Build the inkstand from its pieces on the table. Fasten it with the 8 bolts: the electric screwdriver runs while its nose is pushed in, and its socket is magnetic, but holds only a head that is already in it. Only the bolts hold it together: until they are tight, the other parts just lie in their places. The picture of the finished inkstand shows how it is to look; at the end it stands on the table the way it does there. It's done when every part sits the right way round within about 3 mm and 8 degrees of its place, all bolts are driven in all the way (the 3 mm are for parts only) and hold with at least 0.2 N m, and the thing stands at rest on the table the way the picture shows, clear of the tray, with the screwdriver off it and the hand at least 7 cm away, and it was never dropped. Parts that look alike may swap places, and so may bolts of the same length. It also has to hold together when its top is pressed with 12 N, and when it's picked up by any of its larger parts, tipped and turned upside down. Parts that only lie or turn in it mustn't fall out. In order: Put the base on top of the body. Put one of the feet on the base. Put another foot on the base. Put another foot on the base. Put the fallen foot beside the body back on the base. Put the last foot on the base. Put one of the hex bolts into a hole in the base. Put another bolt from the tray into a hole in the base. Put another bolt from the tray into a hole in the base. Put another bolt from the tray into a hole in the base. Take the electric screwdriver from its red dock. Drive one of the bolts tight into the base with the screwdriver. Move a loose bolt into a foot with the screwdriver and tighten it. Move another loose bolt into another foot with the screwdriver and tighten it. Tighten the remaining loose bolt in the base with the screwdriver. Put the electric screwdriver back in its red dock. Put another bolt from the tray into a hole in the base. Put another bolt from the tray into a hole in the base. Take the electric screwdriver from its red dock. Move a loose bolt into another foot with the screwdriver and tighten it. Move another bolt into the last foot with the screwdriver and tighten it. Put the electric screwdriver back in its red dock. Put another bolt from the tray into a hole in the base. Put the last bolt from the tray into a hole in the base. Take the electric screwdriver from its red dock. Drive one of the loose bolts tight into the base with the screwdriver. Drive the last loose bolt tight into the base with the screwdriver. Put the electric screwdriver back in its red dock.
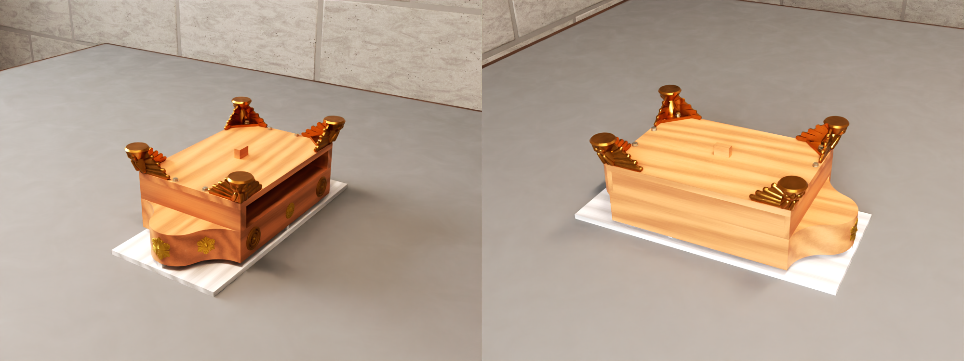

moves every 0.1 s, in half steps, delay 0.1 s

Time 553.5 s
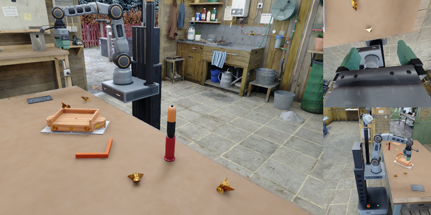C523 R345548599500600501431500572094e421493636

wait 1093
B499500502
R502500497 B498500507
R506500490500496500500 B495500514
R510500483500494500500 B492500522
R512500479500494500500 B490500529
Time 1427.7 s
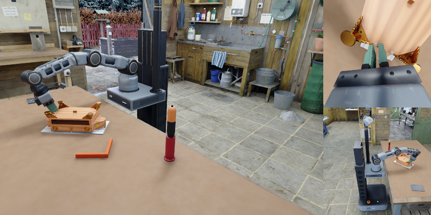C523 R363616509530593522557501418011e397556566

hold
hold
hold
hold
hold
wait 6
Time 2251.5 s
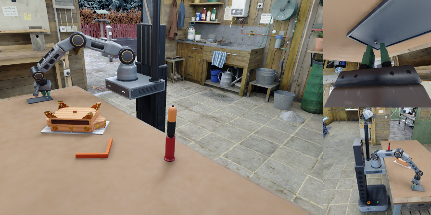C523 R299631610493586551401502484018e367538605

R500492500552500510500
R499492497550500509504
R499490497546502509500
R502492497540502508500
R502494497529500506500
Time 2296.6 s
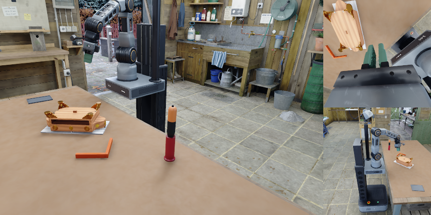C523 R398560553474596499491499600011e440482628

R521500489500494500500 B490500528
R522500487500492500500 B487500535
R522500490500492500500 B485499541
R522500490500492500500 B482499548
R522500490498494499500 B480499554
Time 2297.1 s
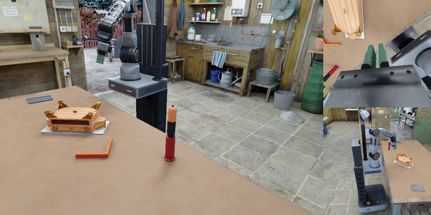C523 R420560549474596494472498596011e446482631

R520498494498494499500 B478499559
R519500495500494500500 B476498566
R519500495500494500500 B474498571
R520500498500496500500 B473498574
R514500499500496500500 B471498576
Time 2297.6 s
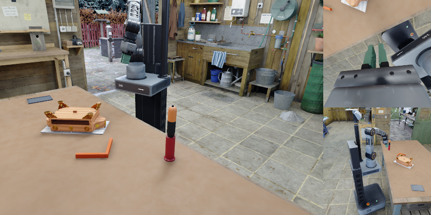C523 R456560554477596487446499584011e455482640

R513500498500496500500 B470498581
R513498501500496500500 B468497585
R512498500 B468497587
R509500501498498499500 B468497586
B468497586
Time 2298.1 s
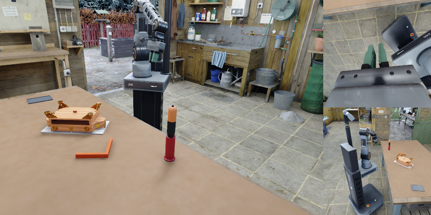C523 R494560574483596480421499562011e465482654

R502500501500498500500 B467497587
B467497587
B468497584
R495500497 B469497583
R492500498500502500500 B470497580
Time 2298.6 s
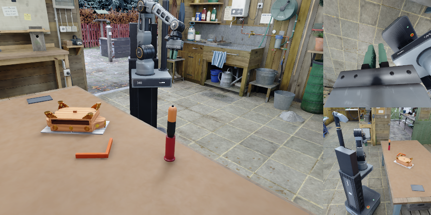C523 R522560604490596475406499533011e469482672

R491500495 B472497577
R492500493500504500500 B473498573
R491500492 B474498568
R487500490500504500500 B476498564
R487500490500504500500 B478498560
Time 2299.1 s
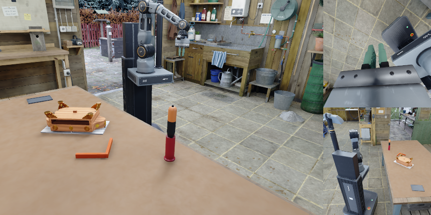C523 R535560633496596474401499510011e468482687

R489500487500504500500 B480498553
R489500484500504500500 B482498547
R486500485500506500500 B485499541
R485500482500506500500 B488499533
R486500480500506500500 B491499528
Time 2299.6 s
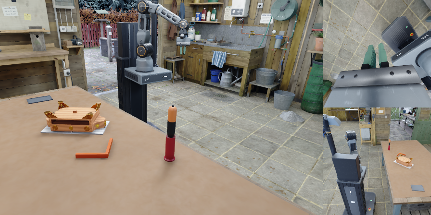C523 R537560649499596473400499499011e465482696

R485500482500506500500 B493499521
R487500483500506500500 B496499513
R486500480500508500500
R486500480500508500500 B507499503
R490502485 B518499502
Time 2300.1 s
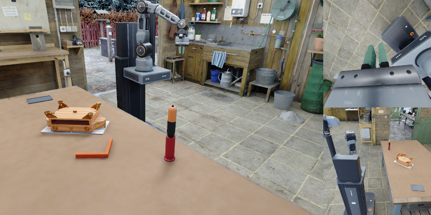C523 R535560649499596473400499502011e465482697

R496502491 B531499504
R502502497 B541500508
R505500503 B551500510
R505500503 B558500508
B565501507
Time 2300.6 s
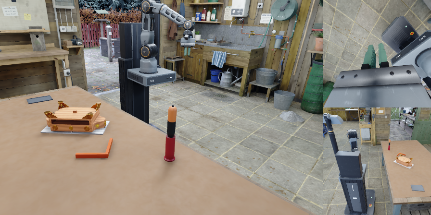C523 R548560630498596473400499503011e478482680

B568501507
B569501506
R499500497 B567501503
B564501504
B558501503
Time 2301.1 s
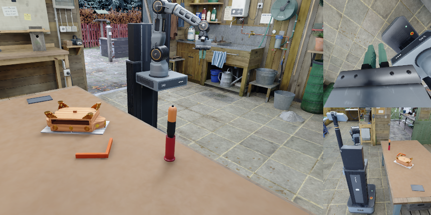C523 R570560603499596474400499502011e500482652

R498500499 B550501502
R497498501500502500500 B540501501
B529501501
R497498501 B517501500
R496500500
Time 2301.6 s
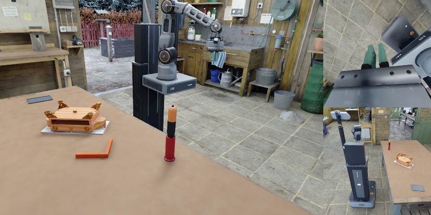C523 R582560588498596474400499502011e511482638

R496500500
hold
R499500497
hold
hold
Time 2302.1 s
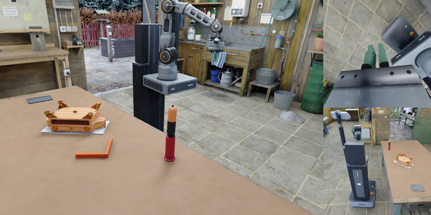C523 R581560588498596474400499502011e511482637

R502500501
hold
hold
hold
B500500500
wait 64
B501500498
R498500496500502500500 B503500492
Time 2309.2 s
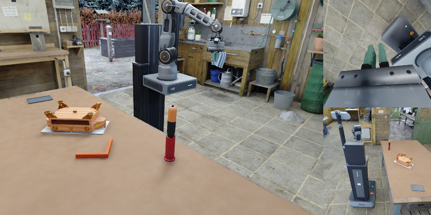C523 R581560588498596474400499502011e511482637

R492500490500504500500 B505500484
R487500483500506500500 B507500476
R485500482500506500500 B509500469
R485500482500506500500 B512500462
R485500482500506500500 B515499455
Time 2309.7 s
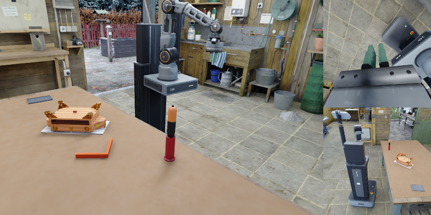C523 R576560577495596474401499514011e513482633

R483500482500508500500 B517499448
R481500484500508500500 B519499442
R484500488500506500500 B520499438
R486500489500504500500 B522499433
R487500490500504500500 B523498428
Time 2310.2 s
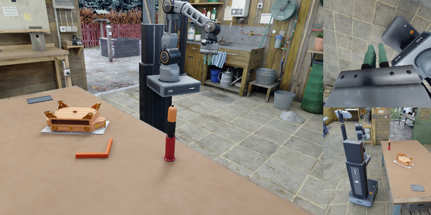C523 R560560552489596476408499539011e514482623

R486500492500506500500 B525498423
R485500493 B526498419
R487500494500504500500 B527498417
R489500496 B528498415
R489498498500502500500 B529497412
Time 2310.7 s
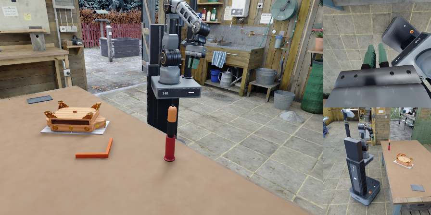C523 R534560527482597481425499566011e513482609

R492500498500502500500 B529497412
R495500501 B529497411
B528497414
B528497414
R501500498 B528497416
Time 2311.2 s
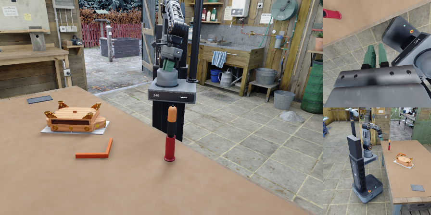C523 R499560511477597488451499587011e507482595

R505500499 B528497418
R505500499 B527498420
R505500499500498500500 B525498425
R508498498500496500500 B523498428
R509498496 B522498431
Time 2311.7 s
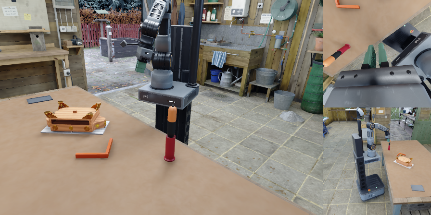C523 R468560505474597495477499597011e498482584

R509500496500496500500 B521498437
R512500496500496500500 B519498443
R516500493500494500500 B517498448
R517500491500494500500 B515499455
R515500490500494500500 B512499462
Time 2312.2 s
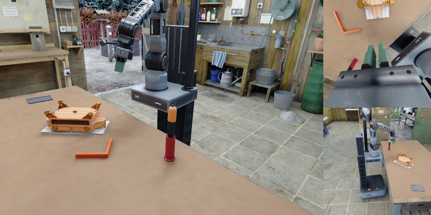C523 R446560505474596499494499600011e490482578

R516500489500494500500 B510499468
R518500490500494500500 B508499473
R518500490500494500500 B506499480
R519500488500494500500 B503499489
R520498486500494500500
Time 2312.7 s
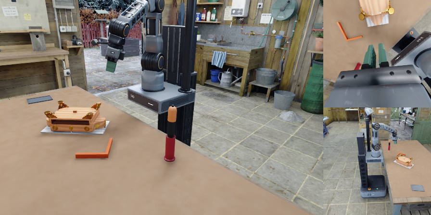C523 R439560504474596501498499600011e486482576

R519500488500494500500
R512500491500496500500
R508500495
R504500498500498500500
hold
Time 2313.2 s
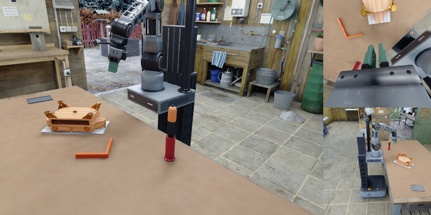C523 R442560502473596500495499600011e486482575

R500500500
hold
hold
hold
B500500500
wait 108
R501500498500500500505
R506500494
R515502486501498498500
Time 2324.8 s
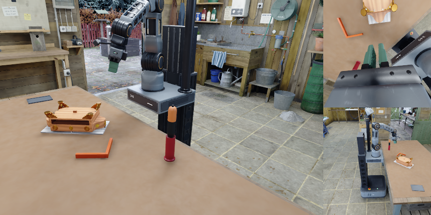C523 R442560502473596500494499600011e486482575

R529504471500496496500
R545506457501494494507
R560508443501490494500
R575510430501488491506
R583510424501488491500
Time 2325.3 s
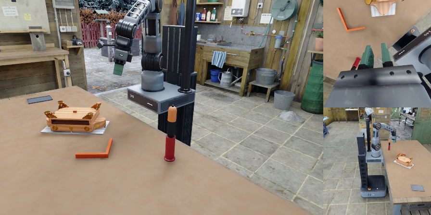C523 R453561491477597500489498599026e484483567

R587510422502488489506
R588510420502488489500
R587510417500488488506
R586510419500488488500
R585510421502488489506
